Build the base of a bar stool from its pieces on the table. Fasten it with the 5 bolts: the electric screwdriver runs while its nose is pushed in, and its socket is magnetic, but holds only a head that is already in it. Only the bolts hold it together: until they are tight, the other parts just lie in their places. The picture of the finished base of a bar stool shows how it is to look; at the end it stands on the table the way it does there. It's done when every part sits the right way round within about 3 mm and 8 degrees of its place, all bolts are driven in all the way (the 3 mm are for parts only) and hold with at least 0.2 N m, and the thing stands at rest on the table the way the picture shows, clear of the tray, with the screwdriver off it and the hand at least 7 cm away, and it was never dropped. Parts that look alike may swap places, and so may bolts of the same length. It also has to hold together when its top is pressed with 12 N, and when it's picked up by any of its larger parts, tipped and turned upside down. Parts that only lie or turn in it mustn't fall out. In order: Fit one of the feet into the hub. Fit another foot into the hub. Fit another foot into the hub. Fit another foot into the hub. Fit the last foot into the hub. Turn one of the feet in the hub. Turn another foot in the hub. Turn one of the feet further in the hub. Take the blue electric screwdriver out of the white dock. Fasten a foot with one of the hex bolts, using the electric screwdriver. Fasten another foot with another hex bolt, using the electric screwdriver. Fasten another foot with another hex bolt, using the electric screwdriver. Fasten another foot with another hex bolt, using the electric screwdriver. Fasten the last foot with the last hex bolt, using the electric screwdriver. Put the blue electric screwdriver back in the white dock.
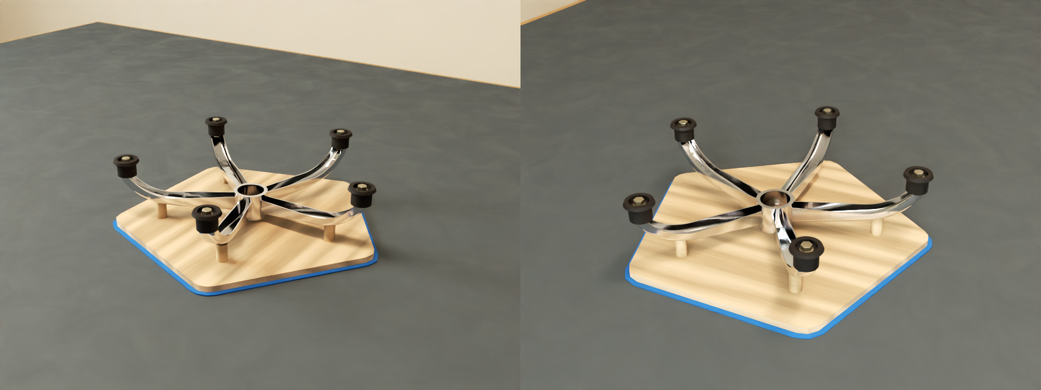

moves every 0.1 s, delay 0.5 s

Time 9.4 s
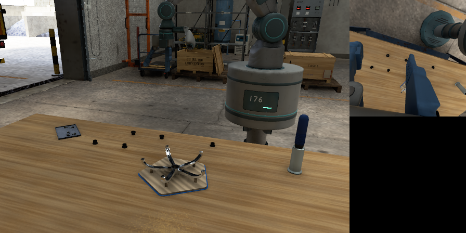C520 R493558564500600500595500469090e555422567

R501499501
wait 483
B500495500
B500487500
R500499501 B500478500
B500469500
B500460501
B500452501
B500446500
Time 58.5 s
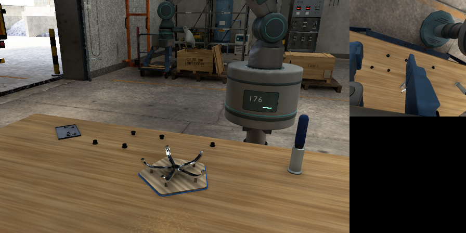C520 R492558564500600500595500469090e554422568

B500441500
B500437501
B500434501
B500432500
B500432500
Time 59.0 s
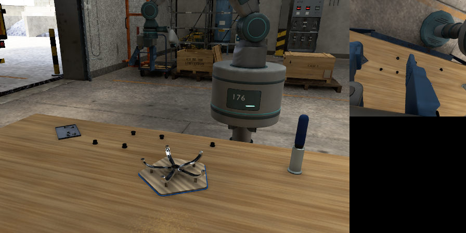C520 R472558570500600500595500469090e537422573

B500433501
B500436501
B500439501
B500444500
B500450500
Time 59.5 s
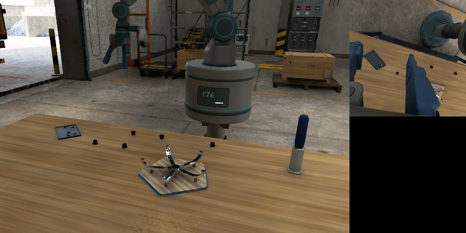C520 R439558581500600500595500469090e505422584

B500458500
B500466501
B500474501
B500483500
hold
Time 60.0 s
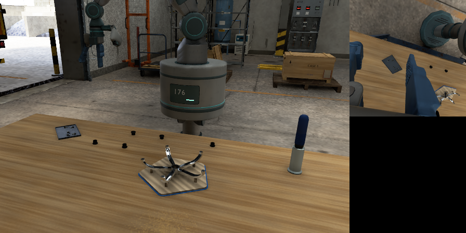C520 R408558591500600500595500470090e473421594

hold
hold
hold
hold
hold
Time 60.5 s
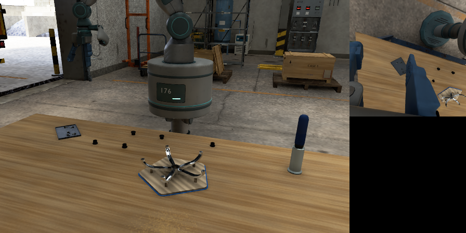C520 R394558595500600500595500470090e457421599

hold
hold
hold
hold
hold
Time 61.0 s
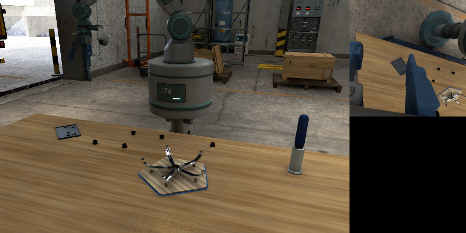C520 R394558595500600500595500470090e456422599

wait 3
R501498501e503504500
hold
Re507507501
Re508508501
Re508510501
Re509509501
Re509511501
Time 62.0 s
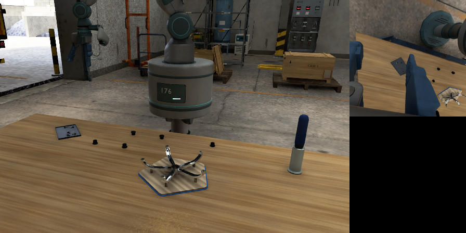C520 R394558595500600500595500470090e457423599

Re510512501
R501498500e511513501
Re511514501
Re511515501
Re511516501
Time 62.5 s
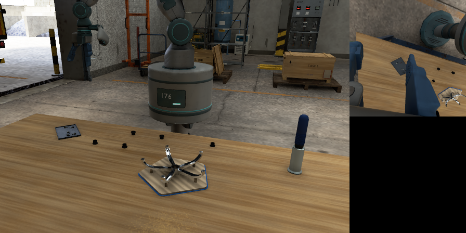C520 R394558595500600500595500470090e461426600

Re512517501
R501498501e512518501
Re511519501
Re511519501
Re510520501
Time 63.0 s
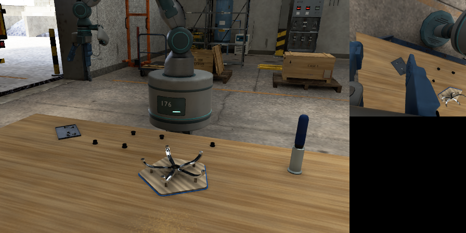C520 R394558595500600500595500470090e468433600

Re510520501
Re509520501
Re508520501
Re508519501
Re507519500
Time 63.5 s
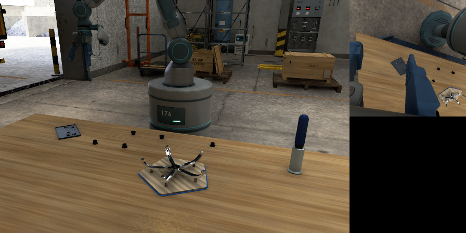C520 R394558595500600500595500470090e475443601

Re506518500
Re505517500
Re504516500
Re504515500
R501500501e503514500
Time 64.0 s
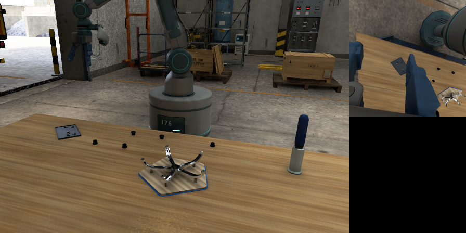C520 R394558595500600500595500470090e480453601

Re502512500
Re502510500
hold
Re501508500
hold
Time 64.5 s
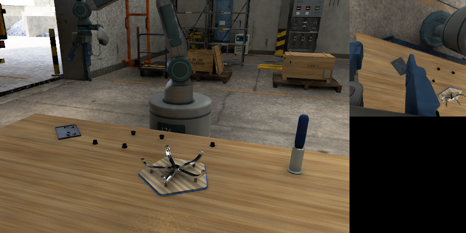C520 R394558595500600500595500470090e484462601

R502500500
hold
hold
hold
hold
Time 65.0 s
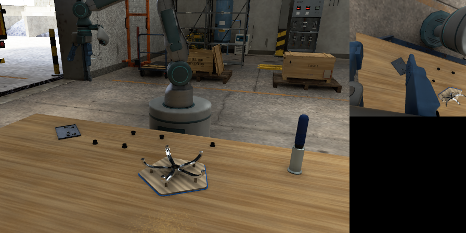C520 R394558595500600500595500470090e485467601

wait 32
R502500499501500500460
R504502496502499500460
R506507490504497501460
R509514483507494501460
R512521475510492501500
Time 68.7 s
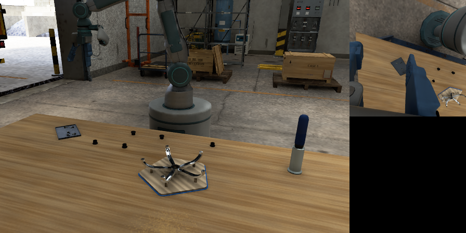C520 R394558595500600501595500470090e485468601

R514527468512491501500
R515530464514490501500
R514530462514489501500
R515529462514489501500
R517529463514489501500
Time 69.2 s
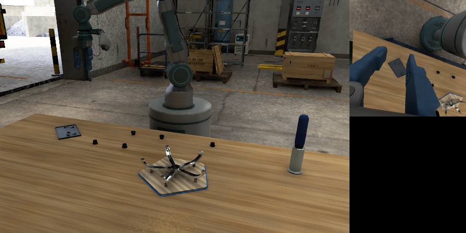C520 R397563589499600509597503476050e486467599

R517529463514489501500
R515529464514489501500
R514529463514489501500
R514529462513489501500
R515528460513489501500
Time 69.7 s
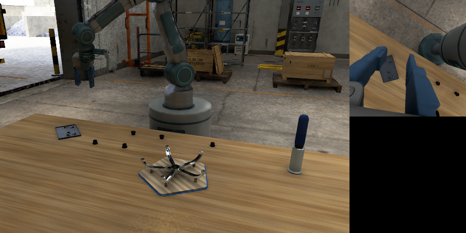C520 R404580569493593535600509497049e480470588

R516529460514489501500
R516530459514489501500
R515529460514489501500
R513526463513490501500
R511523468511492501500
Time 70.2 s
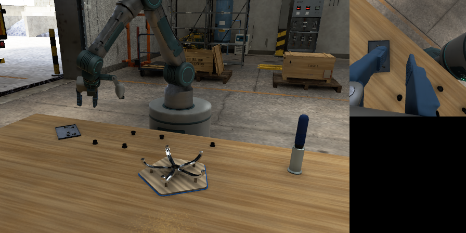C520 R411596548481581556598509520049e472479566

R509518475508493501500
R507512484505495501500
R504505492503497500500
R502501498501499500500
hold
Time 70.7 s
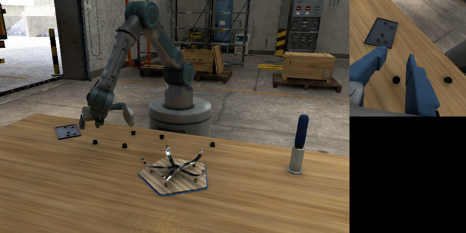C520 R418611526468563571592503540049e471498538

hold
hold
hold
hold
hold
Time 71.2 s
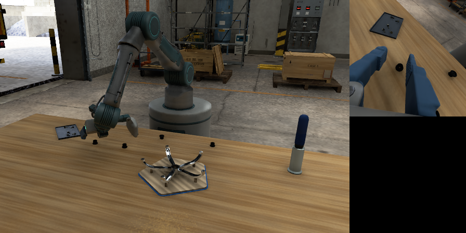C520 R421616520463557573589500545049e472507529

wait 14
R501499501500500500479
R500500501
R500501501
R499504501
R498507502
R498510502
R498510502
R499508501
R500504501
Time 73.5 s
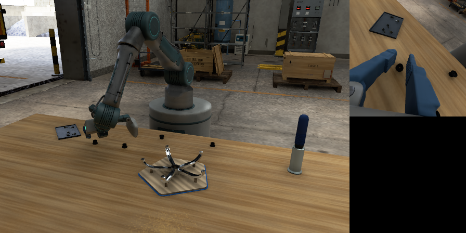C520 R421617520463557573589500545028e472507528

R501501501
hold
hold
hold
hold
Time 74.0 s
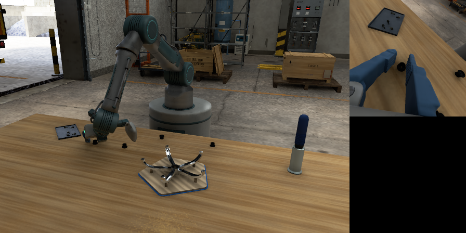C520 R419622521463557573589500545028e470511527

R501499501500500500488
hold
hold
hold
hold
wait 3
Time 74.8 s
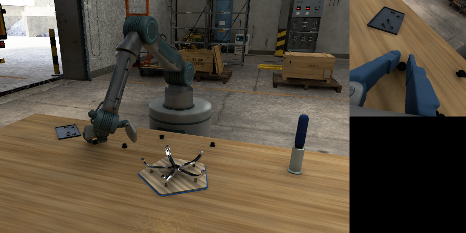C520 R419622521463557573589500545017e470511527

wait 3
R500497501499500500500
R500496501497500498500
R501495501494501495500
R501497501490501493500
R500498502488502491500
R500500503487502489500
R500501502486502489500
R500501503486502489500
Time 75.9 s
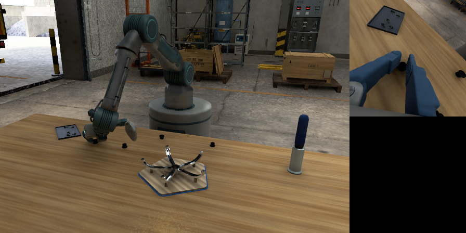C520 R419622521464560571589499545017e470510528

R500501502486502489500
R500501502486502489500
R501501501486502490500
R501500502486502490500
R500500501486502489500
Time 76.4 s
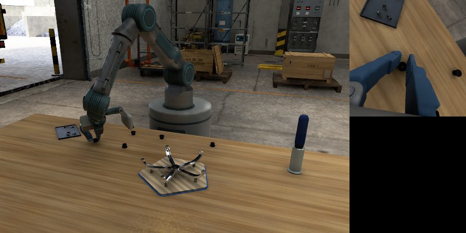C520 R419622522479580556590493543017e468500537

R500501502487502489500
R501501501487502490500
R502501501487502491500
R502501502488501491500
R501501502492501494500
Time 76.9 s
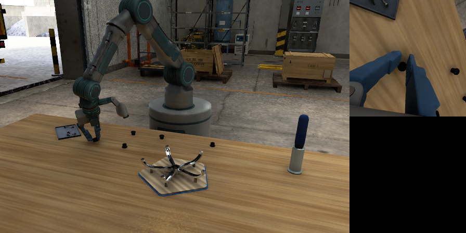C520 R419623523498594534589486543017e463493549

R501500501496501497500
hold
R501499501499500499500
hold
hold
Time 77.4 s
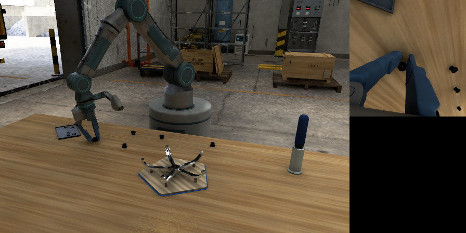C520 R419625523516598512587480544017e458491557

hold
R501499501
hold
R500500502
R500500502
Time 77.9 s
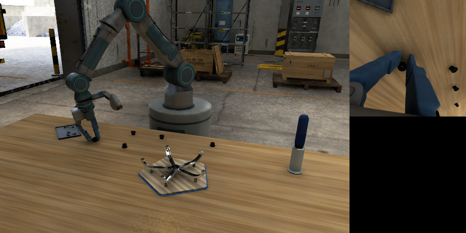C520 R419625523519598509587479545017e456491559

R500499502
R500499502
R500499503
hold
R500500502
R500500502
R500500502
R500499502
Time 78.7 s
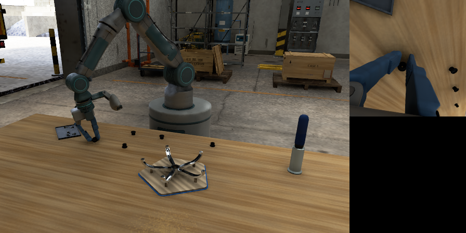C520 R418625524519598509587479544017e456492559

R500499502
R500499502
R500499502
hold
hold
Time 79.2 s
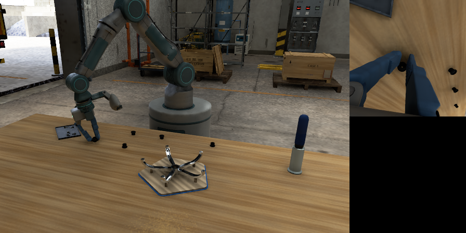C520 R418626525519598509587479545017e455492559

hold
hold
R501499501500500500506
hold
hold
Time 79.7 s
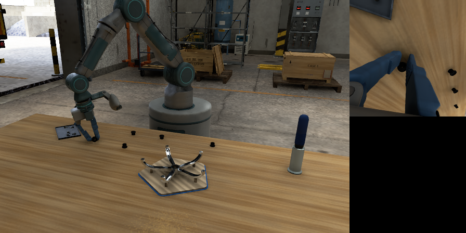C520 R418626526519598509587479545017e455492560

hold
hold
hold
hold
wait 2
R501498500500500501517
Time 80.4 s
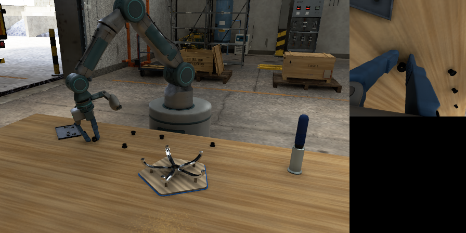C520 R418626526519598509587479545023e455492560

R501496500
R501493501
R500489500502500501500
R501487499504501501500
R502488499507502503500
R503491501510502505500
R504494501513502507500
R504495501515502508500
R503496500516502508500
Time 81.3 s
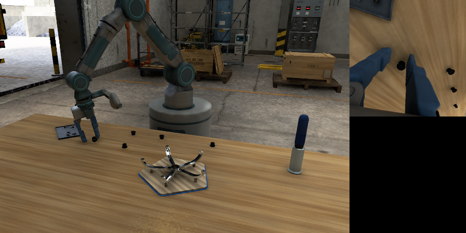C520 R418623526518598510587480544040e456490560

R503496500517503508500
R503496500517503508500
R503496500516502508500
R504496500516502508500
R504496499516503508500
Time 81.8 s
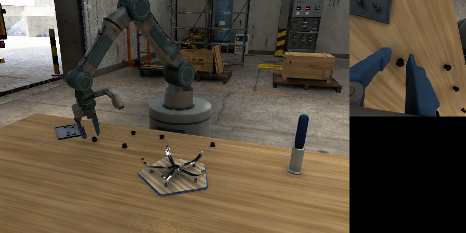C520 R419619525509595529591480537040e461491555

R504496499514502507500
R503497500511502506500
R502498501508501504500
R501498501505501502500
hold
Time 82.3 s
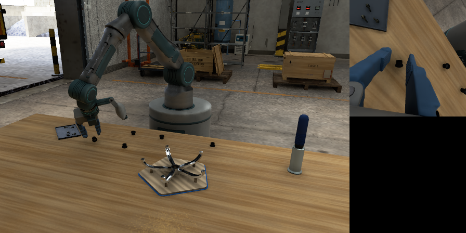C520 R420618525498583556595485526040e463498543

hold
hold
hold
hold
hold
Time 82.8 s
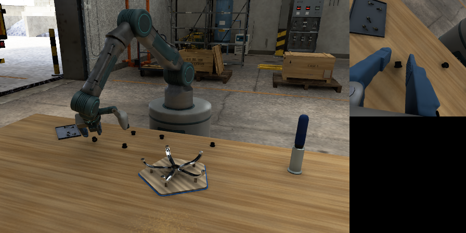C520 R421617525493570571597489521040e463505536

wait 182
R501499500500500500491
R501500500500499500500
R501502500500497500500
R500505501500495500500
R499508501500493500500
R499510501500493500500
R500510501500495500500
R500508500
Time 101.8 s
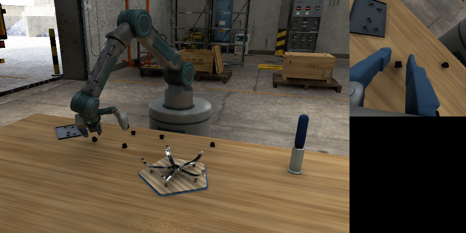C520 R421617524492570571597489521040e463505535

R501504500
R501501500
hold
hold
hold
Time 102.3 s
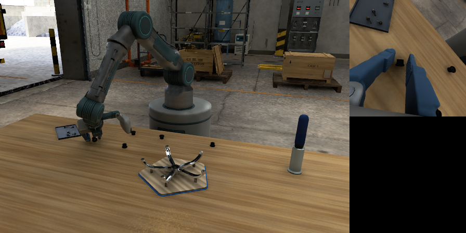C520 R420622525485570570594488531031e464507533

hold
R501499501500500501483
hold
hold
hold
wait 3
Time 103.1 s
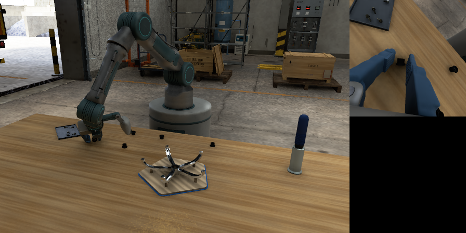C520 R420623524485570570594489531031e464508533

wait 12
R501498500499500499500
hold
R500498500496500497500
R501498500493500494500
R501498501489500491500
R501500502487500490500
R501500501486500489500
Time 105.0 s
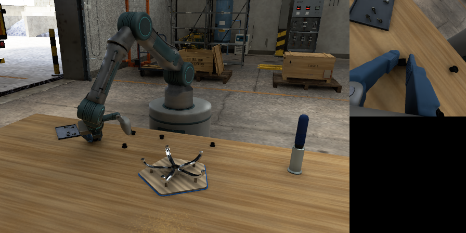C520 R420623524485570570594489531021e464507533

R501500500486500488500
R501500500486500488500
R502500500486501489500
R502500500488501491500
R501500499491500493500
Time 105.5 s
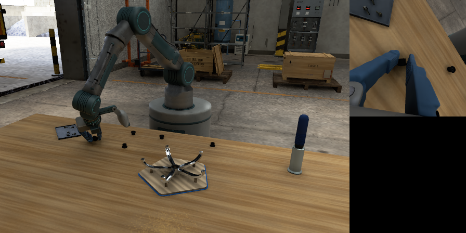C520 R420623524494581559592482534021e462502539

R501501499495500496500
hold
hold
R501499501
hold
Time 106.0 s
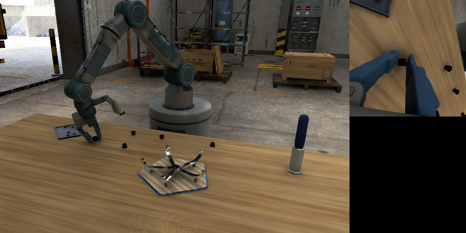C520 R420624524514593535587472540021e457497550

hold
hold
R501499501500500500515
R501499501500500500510
hold
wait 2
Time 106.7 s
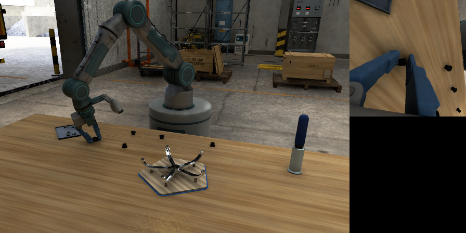C520 R420625524516593533587471541021e457497550

hold
hold
hold
hold
R499501500500500500512
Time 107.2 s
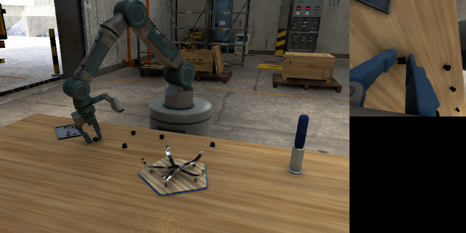C520 R421624524516593533587471541028e457496550

R499499500
R499496500
R498492500502500503500
R499489500505499504500
R501488501507498507500
R502491502510498510500
R502494503512497511500
R502495502513496512500
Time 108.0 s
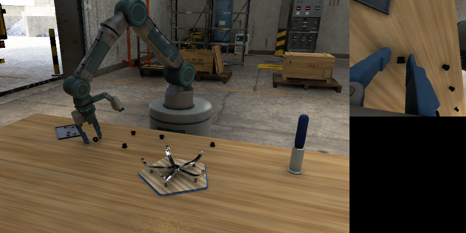C520 R420623524515593533587471541040e457496551

R501495502514496513500
R502495501514496513500
R501496501512497512500
R501496502510498510500
R501498502507498506500
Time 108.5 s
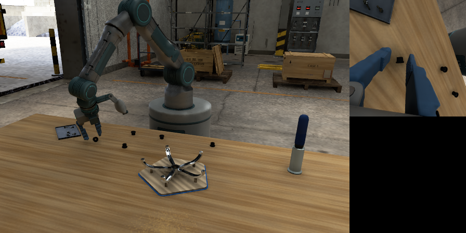C520 R420619525497586551589479540040e464496545

R501498500505498503500
R501498501502499502500
hold
R501499501500500500500
hold
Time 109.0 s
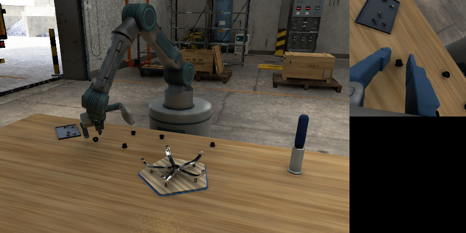C520 R421617525479573566590488541040e468500538

hold
hold
hold
hold
hold
